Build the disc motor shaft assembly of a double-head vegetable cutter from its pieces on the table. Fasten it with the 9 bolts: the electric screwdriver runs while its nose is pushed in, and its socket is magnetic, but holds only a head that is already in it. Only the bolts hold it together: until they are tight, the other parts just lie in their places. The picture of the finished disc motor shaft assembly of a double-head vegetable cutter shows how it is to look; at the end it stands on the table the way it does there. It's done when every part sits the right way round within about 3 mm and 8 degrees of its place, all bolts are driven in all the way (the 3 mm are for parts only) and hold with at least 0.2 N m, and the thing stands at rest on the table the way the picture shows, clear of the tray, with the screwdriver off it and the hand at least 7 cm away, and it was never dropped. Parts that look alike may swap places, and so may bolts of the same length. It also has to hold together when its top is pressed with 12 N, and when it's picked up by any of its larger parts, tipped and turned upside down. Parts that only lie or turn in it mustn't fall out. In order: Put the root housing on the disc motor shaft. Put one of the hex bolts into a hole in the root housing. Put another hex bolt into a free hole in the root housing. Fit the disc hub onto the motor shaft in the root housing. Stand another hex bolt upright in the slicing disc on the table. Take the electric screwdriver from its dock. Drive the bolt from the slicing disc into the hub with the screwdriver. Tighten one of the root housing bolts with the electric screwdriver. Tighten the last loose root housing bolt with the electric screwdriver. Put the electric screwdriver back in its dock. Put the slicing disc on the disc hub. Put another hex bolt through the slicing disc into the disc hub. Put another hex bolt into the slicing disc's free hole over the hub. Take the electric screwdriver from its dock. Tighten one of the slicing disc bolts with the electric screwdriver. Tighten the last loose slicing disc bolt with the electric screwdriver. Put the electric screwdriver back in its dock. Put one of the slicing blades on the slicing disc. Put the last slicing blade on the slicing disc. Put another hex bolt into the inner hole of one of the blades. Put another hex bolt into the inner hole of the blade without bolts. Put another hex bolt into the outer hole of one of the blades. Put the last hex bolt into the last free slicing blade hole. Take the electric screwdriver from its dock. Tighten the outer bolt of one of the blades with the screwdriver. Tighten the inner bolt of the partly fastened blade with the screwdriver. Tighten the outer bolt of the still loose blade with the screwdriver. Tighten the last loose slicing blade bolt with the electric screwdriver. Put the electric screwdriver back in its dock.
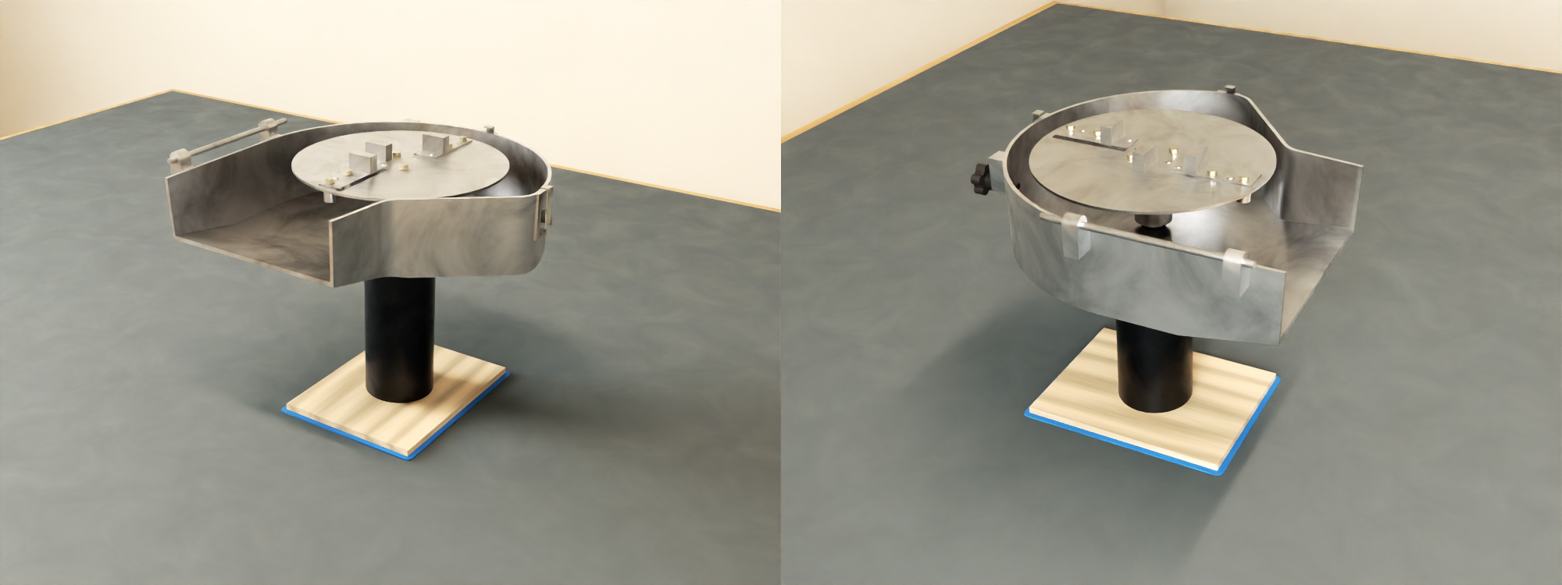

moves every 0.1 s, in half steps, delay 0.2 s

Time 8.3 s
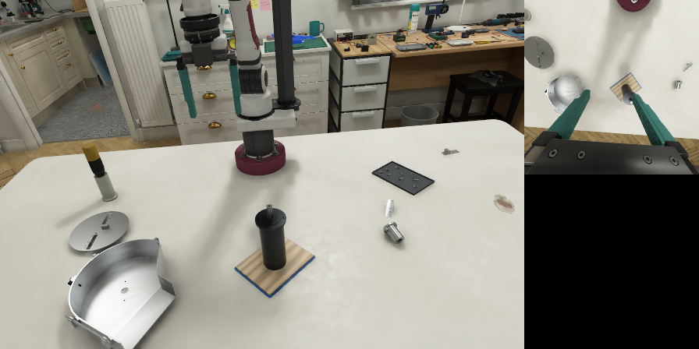C534 R469572415501600497600499500080

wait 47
R507510493498492498500
R516522484498482498500
R527534475496472496500
R534546464493464495500
R541556457491456495500
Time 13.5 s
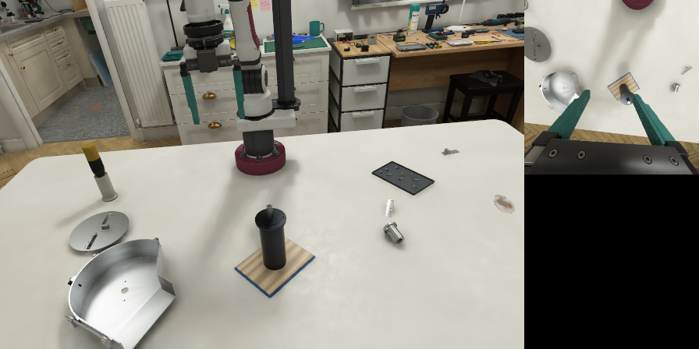C534 R472575412502600496600499510080

R549562452487452493500
R550566448485452492500
R550568448485454494500
R545562453485458494500
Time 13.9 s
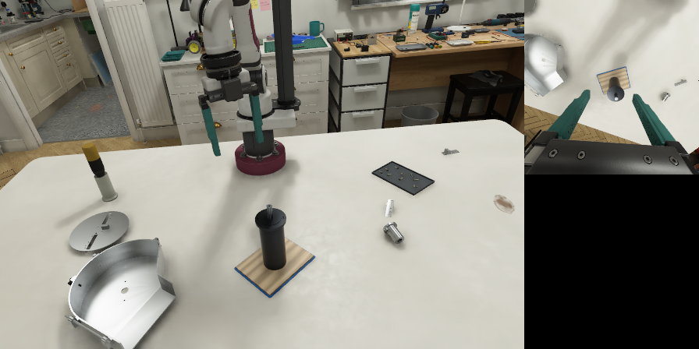C534 R480588402508599491591496542080

R541554457487466493500
R530540464489476495500
R521528475490482497500
R511514487
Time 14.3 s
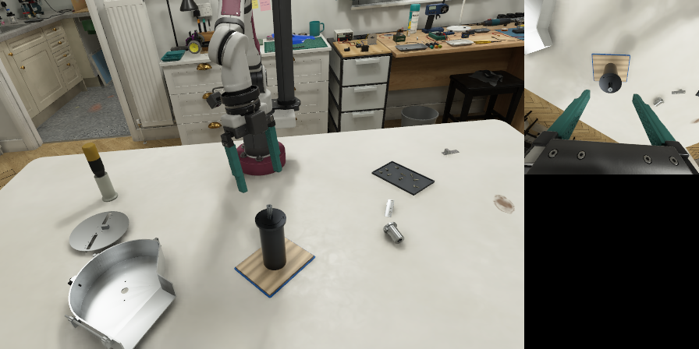C534 R489601392515598487575497566080

R504504496
hold
hold
hold
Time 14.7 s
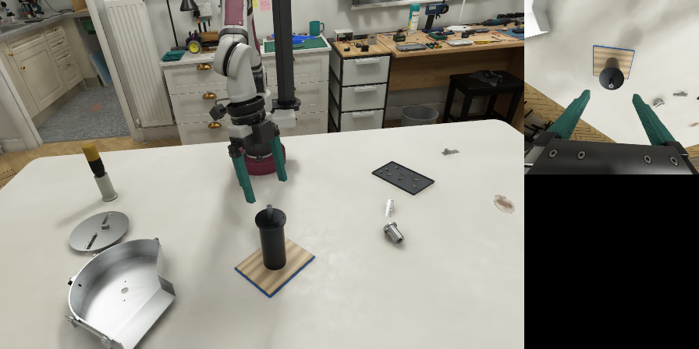C534 R491604389517597484571499571080

hold
R500500500500498500500
hold
R500500498500500500500
hold
R500500500
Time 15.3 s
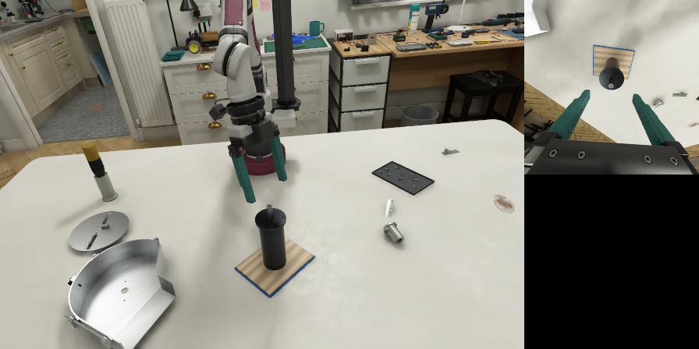C534 R491604389517597484570499571080

hold
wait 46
R496496498
R487488495500504502500
R473492489502510502500
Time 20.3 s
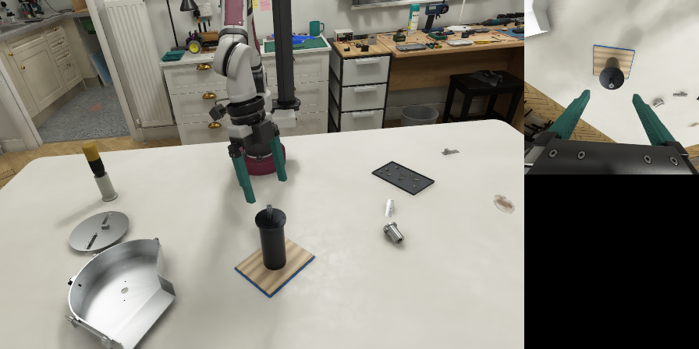C534 R491604389517597484570499571080

R449514478506516503500
R428536472508522503489
R414546474507526505500
R406552475507528505483
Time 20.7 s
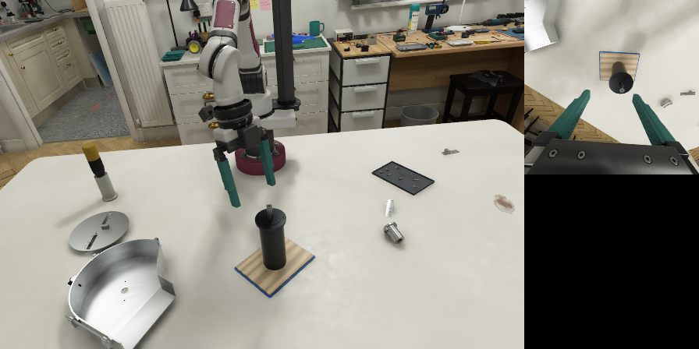C534 R483605385514598486577498564080

R403554477507528507500
R403554481507528507489
R402552485507528505500
R400552491507528505494
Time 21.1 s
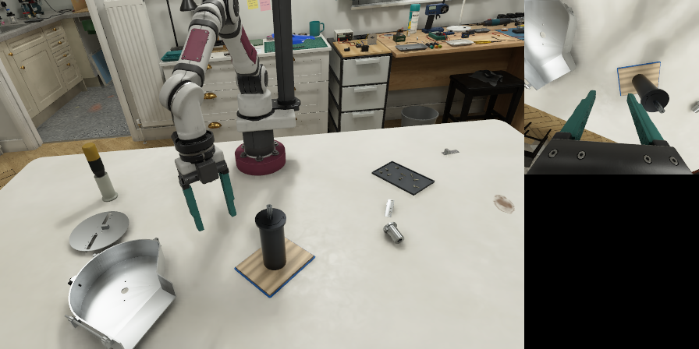C534 R463616381508599490588497547052

R401552495507526507500
R407552499507526507500
R416550502505522506500
R434548502504518504500
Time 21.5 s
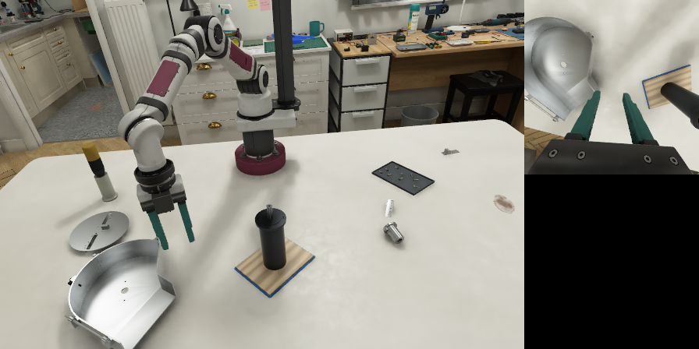C534 R442627379504600495596498528042

R460542501502510504500
R482532500500504504500
R494516501
R498504500
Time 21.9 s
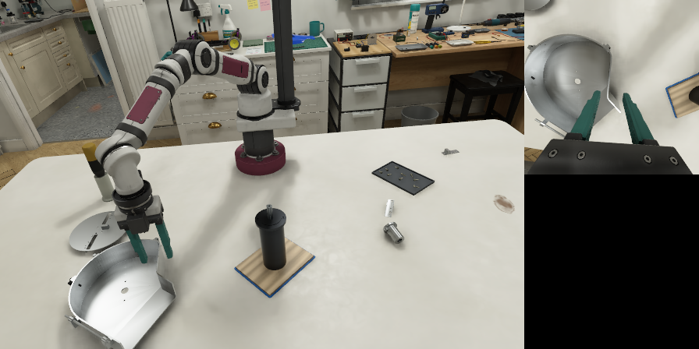C534 R430637380502600498599499517042

hold
hold
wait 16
R500500500500500500488
R498510498
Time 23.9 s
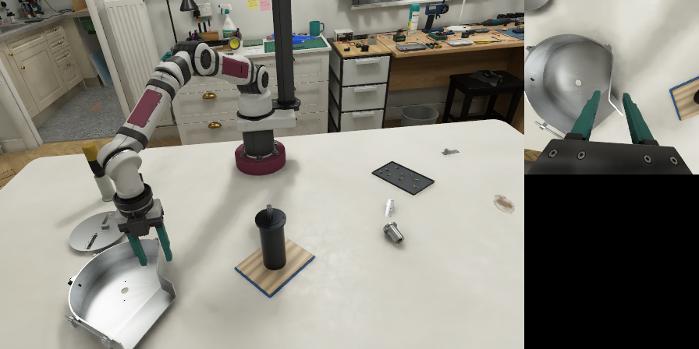C534 R430638380501600498599500517042

R494522497498502500500
R492534499
R494546501
R498548500
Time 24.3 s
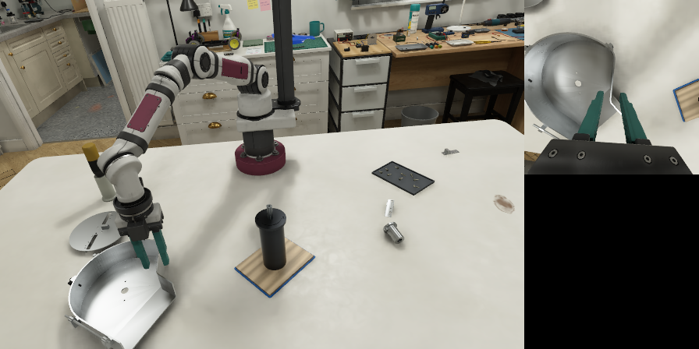C534 R429640380501600497599500516030

R500544500
R500534500
R500524498
R500514498
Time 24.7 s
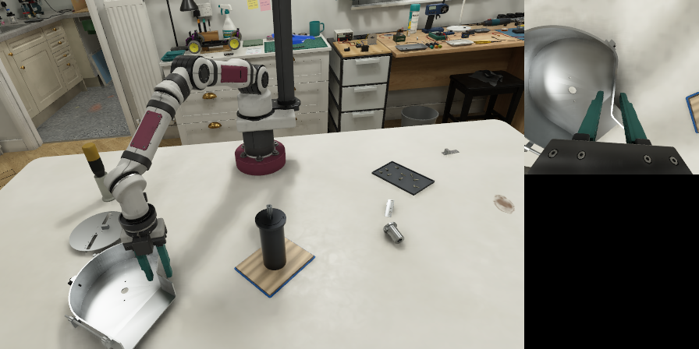C534 R428651380501600497599500516030

hold
hold
R500500500500500500470
hold
hold
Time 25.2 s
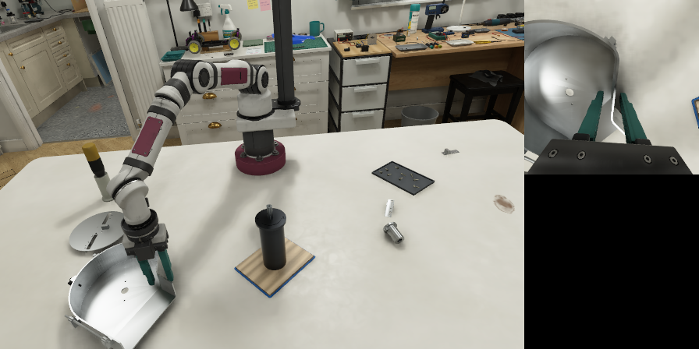C534 R428654380501600497599500516030

hold
hold
hold
hold
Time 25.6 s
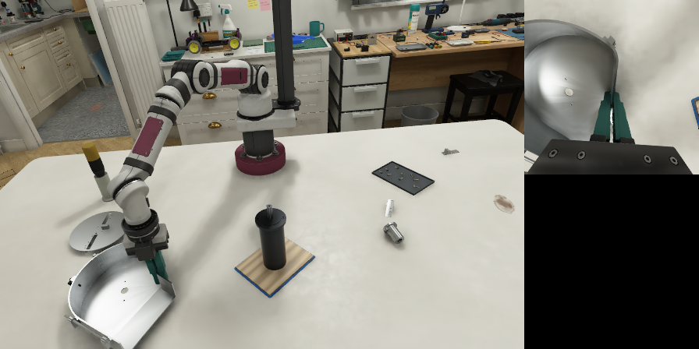C534 R428654379500600497599501516003

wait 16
R500496502
R500480500
R504458500
R511434495498494502500
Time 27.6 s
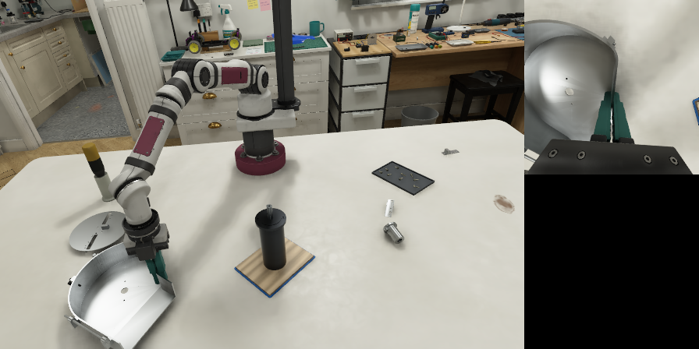C534 R428654380500600497599501516003

R526422495498484502500
R544416495498476502500
R560416495498470504500
R566418496500466504500
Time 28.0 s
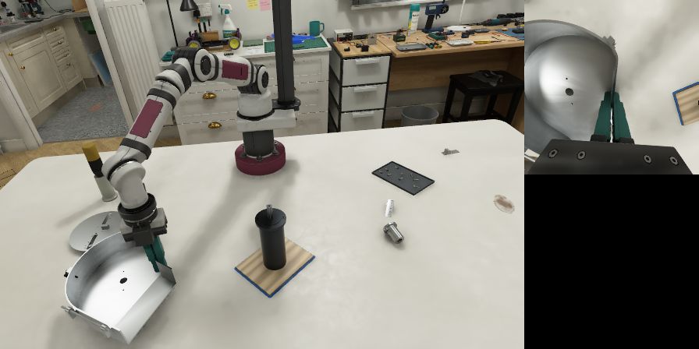C534 R432642379502600497598498522003

R571422502500464502500
R578426509500462502500
R580430515502460502500
R579434523502460500500
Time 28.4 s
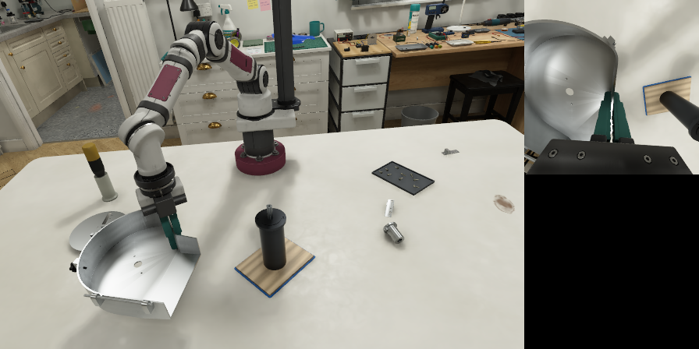C534 R445625379502600498589499545003

R580436531502460500500
R581440537504458500500
R581446543506456499500
R582454549508456499500
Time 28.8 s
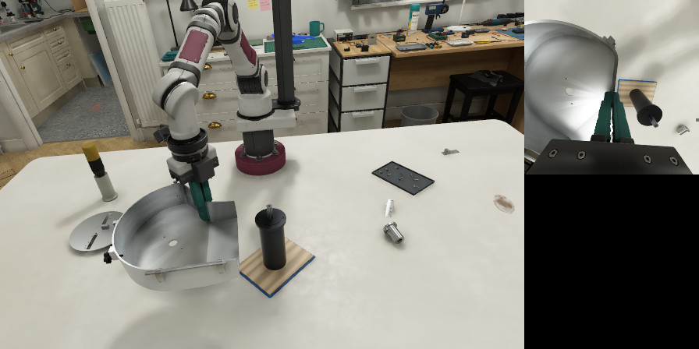C534 R462611384503600501571497570003

R581460555508454499500
R578466561510452497500
R572478564512456497500
R555502554510464499500
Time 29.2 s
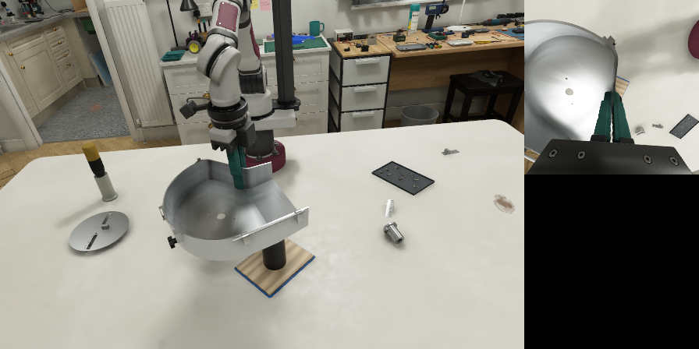C534 R480601394503600509543491590003

R535522540506476499500
R518532520502488498500
R506528503
R500514498
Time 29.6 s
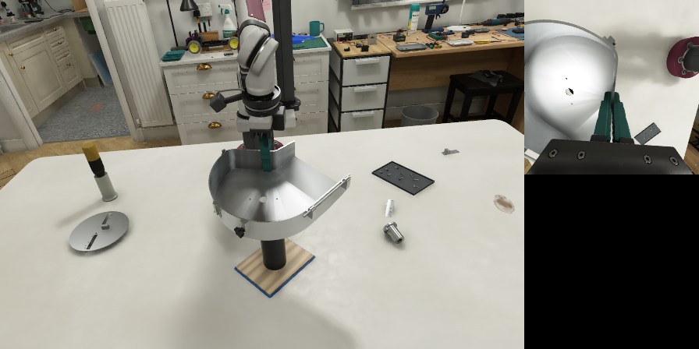C534 R492602405501598518516482597003

hold
hold
R500496498496500500500
hold
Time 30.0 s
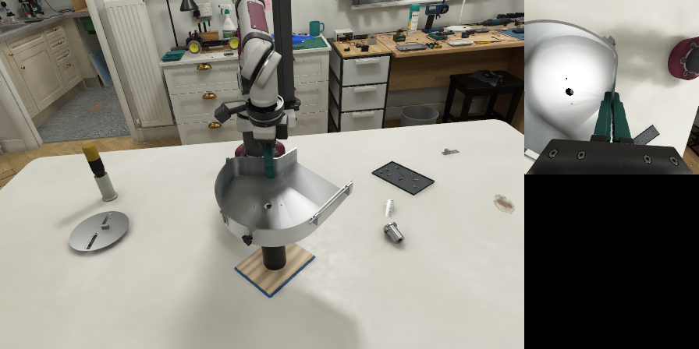C534 R492606406502598519515481597003

R502496500496500500500
hold
R500496498
hold
R500498498496500500500
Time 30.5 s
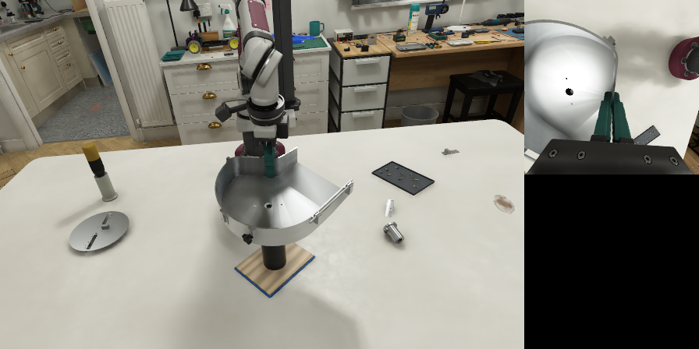C534 R492606406501598518515482597003

hold
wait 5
R502502500496500498500
R504506502
R500504502
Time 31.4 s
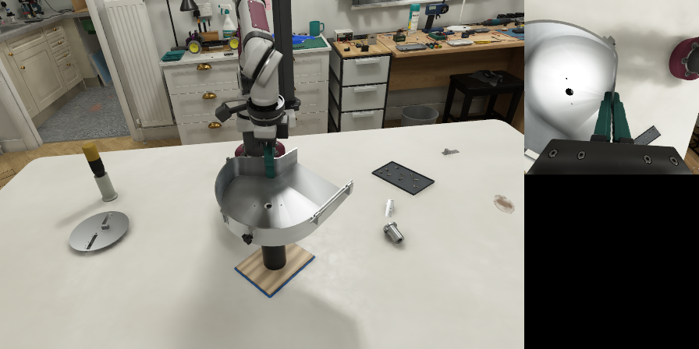C534 R492606406501598518515482597003

R498500502
R498498504
R499496506
R503496506
